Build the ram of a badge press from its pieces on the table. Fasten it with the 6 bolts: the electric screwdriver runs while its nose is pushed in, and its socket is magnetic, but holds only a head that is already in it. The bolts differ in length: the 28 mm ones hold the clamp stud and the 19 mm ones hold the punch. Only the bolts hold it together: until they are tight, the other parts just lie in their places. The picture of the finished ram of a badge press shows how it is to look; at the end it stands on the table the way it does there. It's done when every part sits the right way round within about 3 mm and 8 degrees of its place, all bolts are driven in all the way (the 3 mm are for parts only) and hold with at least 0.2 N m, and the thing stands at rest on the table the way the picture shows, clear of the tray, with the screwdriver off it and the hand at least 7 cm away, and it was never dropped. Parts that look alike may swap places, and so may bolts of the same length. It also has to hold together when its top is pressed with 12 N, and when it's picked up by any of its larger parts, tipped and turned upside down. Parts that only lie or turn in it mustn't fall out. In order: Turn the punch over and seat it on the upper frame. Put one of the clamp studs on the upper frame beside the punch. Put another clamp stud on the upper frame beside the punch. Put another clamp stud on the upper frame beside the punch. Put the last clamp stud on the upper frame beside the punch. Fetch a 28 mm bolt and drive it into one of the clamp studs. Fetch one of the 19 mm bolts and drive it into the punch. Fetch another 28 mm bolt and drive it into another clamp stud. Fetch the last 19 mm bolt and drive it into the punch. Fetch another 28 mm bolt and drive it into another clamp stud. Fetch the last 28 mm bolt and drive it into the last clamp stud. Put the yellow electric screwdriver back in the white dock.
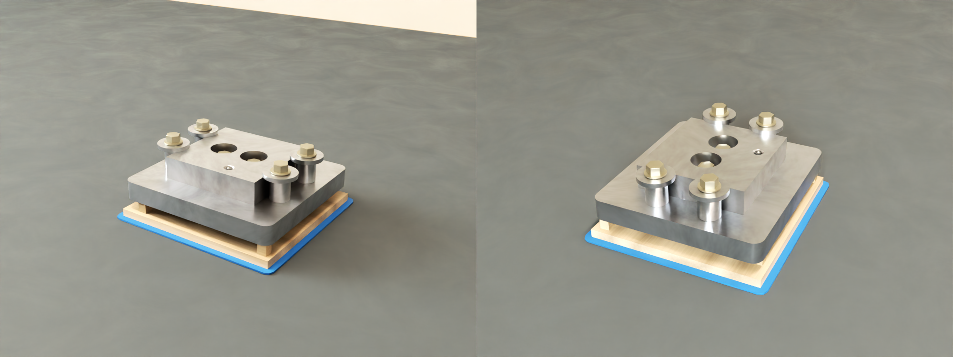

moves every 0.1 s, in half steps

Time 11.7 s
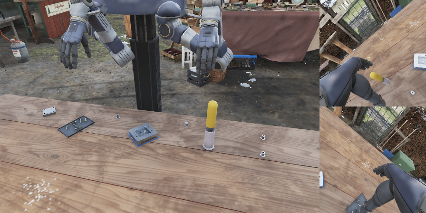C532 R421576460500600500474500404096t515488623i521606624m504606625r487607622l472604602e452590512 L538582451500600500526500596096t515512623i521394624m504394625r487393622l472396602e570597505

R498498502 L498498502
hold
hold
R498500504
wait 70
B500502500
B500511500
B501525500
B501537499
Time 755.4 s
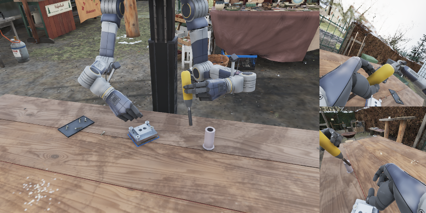C532 R477624433559577525544495410011t517529606i518565608m506543574r490540566l478540559e427605518 L527601441406523527533530589029t515474624i522429625m506430624r490457556l478458551e553617517

R537480486505512491500 L553482474524472513500i499516496
R537480486505512491500 L555484473524472513500
R539484487507512491500 L555486471526470515500
R539486487507512489500 L553486472526470515500
R537488488505512489500 L547488474522472514500
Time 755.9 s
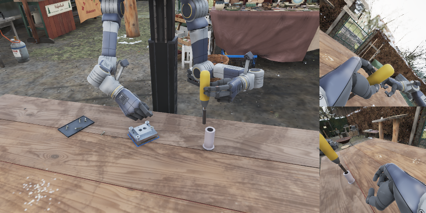C532 R488619429568570523534498406011t517529606i518565608m506543574r490540566l478540559e432604516 L542597432400505503504510599029t515474624i523429625m506430624r490457556l478458551e553618518

R537488490505512491500 L540494477519476510500
R535488490505512491500 L528504485515482508500
R529490493503510494500 L519508492509488507500
R522494495504506496500 L508510497504494504500
R512494499502504498500 L500506502
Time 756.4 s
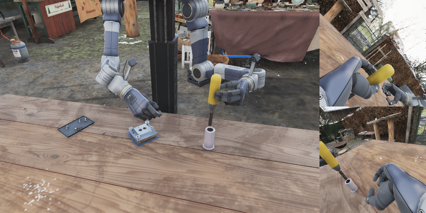C532 R497617426574565520526500403011t517529606i518565608m506543574r490540566l478540559e435604515 L548599427400499491491500600029t515474624i523429625m506430624r490457556l478458551e552618519

R504496502500502498500
hold
hold
hold
hold
hold
hold
hold
hold
R498498502
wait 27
Lt504467487
hold
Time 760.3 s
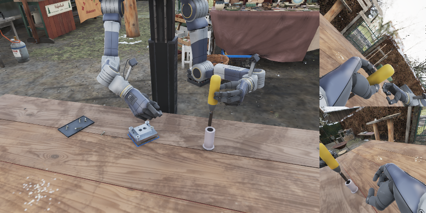C532 R497617425574565519525500403011t517529606i518565608m506543574r490540566l478540559e436604515 L548599428400500491491500600029t515474624i523429625m506430624r490457556l478458551e552618520

hold
hold
hold
hold
hold
hold
hold
hold
hold
hold
hold
hold
hold
hold
hold
hold
hold
hold
hold
hold
hold
hold
hold
Lt505467487
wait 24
L500498502
L500502502500500498500
L500504502
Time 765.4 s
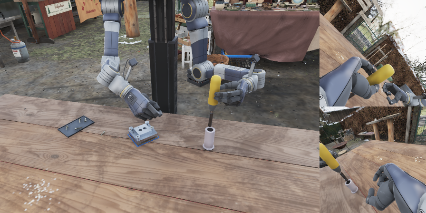C532 R497617425574565519525500403011t517529606i518565608m506543574r490540566l478540559e436604515 L548599427400500491491500600029t515474624i523429625m506430624r490457556l478458551e552618519

L498506502500500498500
L498506502
L498506502500500498500
L498504504
L498502504
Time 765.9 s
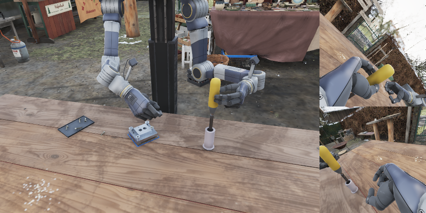C532 R497617425574565519525500403011t517529606i518565608m506543574r490540566l479540559e436604515 L548602427400502491491500600029t515474624i523429625m506430624r490457556l478458551e552618520

hold
hold
hold
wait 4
Lt506467487
hold
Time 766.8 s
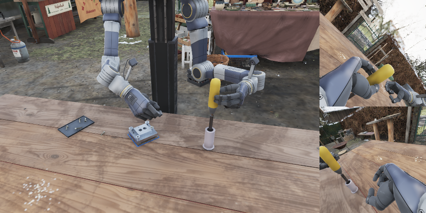C532 R497617425574565519525500403011t517529606i518565608m506543574r490540566l478540559e436604515 L548602427400502491491500600029t515474624i523429625m506430624r490457556l478458551e552618520

hold
hold
Lt504467487
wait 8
Li499516496
Lt504467487
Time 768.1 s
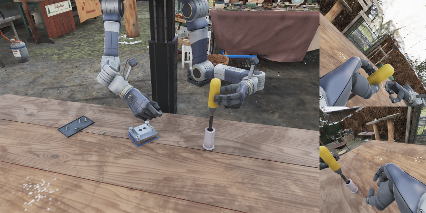C532 R497617425574565519525500403011t517529606i518565608m506543574r490540566l479540559e436604515 L548602427400502491491500600029t516474624i523429625m506430624r490457556l478458551e552618520

hold
hold
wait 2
Lt504467487
hold
hold
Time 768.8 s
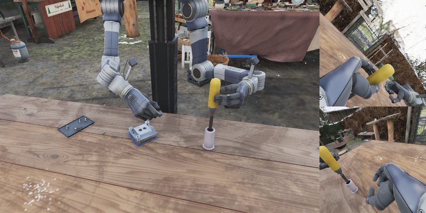C532 R497617425574565519525500403011t517529606i518565608m506543574r490540566l479540559e436604515 L548602427400502491491500600029t515474624i523429625m506430624r490457556l478458551e552618520

hold
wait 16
L498498504
L498500504498500502500
L498498502496500502500
L498498502496500502500
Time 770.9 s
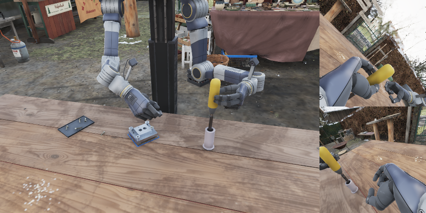C532 R497617425574565519525500403011t517529606i518565608m506543574r490540566l479540559e436604515 L548603427400500491491502600029t515474624i523429625m506430624r490457556l478458551e552618520

L498496502498500502500
L498496504498500502500
hold
hold
L498498502
hold
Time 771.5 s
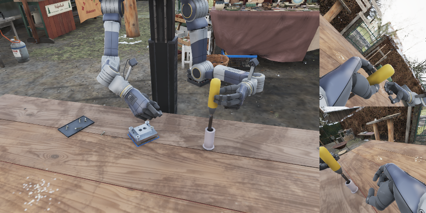C532 R497617425574565519525500403011t517529606i518565608m506543574r490540566l479540559e436604515 L548603427400499491491502600029t515474624i523429625m506430624r490457556l478458551e552618520

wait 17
Lm499516494
hold
hold
hold
hold
hold
hold
hold
hold
hold
hold
hold
hold
hold
hold
hold
Lt504467487
hold
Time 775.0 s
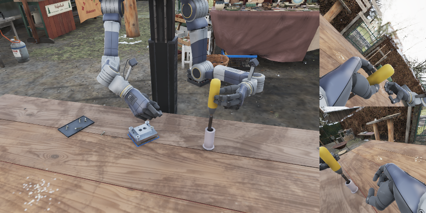C532 R497617425574565519525500403011t517529606i518565608m506543574r490540566l478540559e436604515 L548603427400499491491502600029t515474624i523429625m506430624r490457556l478458551e552618520

hold
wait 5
L498496504
L498496504500500498500
L498496504502500498500
L498496504502500498500
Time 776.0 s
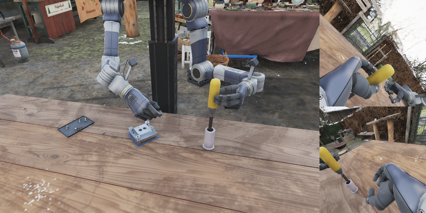C532 R497617425574565519525500403011t517529606i518565608m506543574r490540566l479540559e436604515 L548603428400500491491502600029t515474624i523429625m506429624r490457556l478458551e552618520

hold
L498496502500500498500
hold
L498496502500500498500
hold
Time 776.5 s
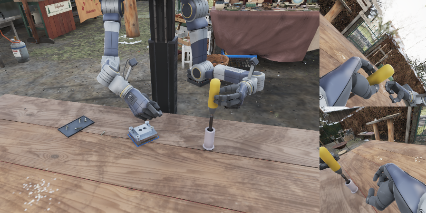C532 R497617425574565519525500403011t517529606i518565608m506543574r490540566l478540559e436604515 L548603428400502491491501600029t515474624i523429625m506429624r490457556l478458551e552618520

hold
hold
hold
Li499516495
hold
hold
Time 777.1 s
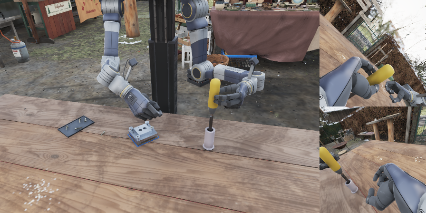C532 R497617425574565519525500403011t517529606i518565608m506543574r490540566l478540559e436604515 L548603428400502491491501600029t514474624i523430625m506430624r490457556l478458551e552618520

Li499516496
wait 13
Lt505467487
hold
hold
hold
hold
Lt506467486
hold
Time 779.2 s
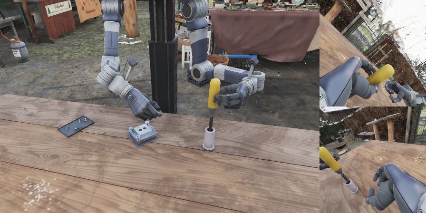C532 R497617425574565519525500403011t517529606i518565608m506543574r490540566l478540559e436604515 L548603428400502491491501600029t514474624i524430625m506429624r490457556l478458551e552618520

hold
Li498517495
hold
Lt504467487
hold
